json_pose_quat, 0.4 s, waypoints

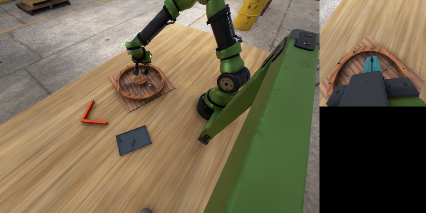R 458 13 101, 28 -57 -77, -86 -51 6, 6. Camera 23 444 534, 34 -44 -83, -79 -61 0
{"arm": {"position": [0.458, 0.013, 0.101], "rotation": [0.193, 0.823, -0.458, 0.276], "gripper": 0.006}}

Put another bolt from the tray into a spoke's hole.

{"arm": {"position": [0.482, -0.024, 0.081], "rotation": [0.170, 0.758, -0.558, 0.292], "gripper": 0.004}}
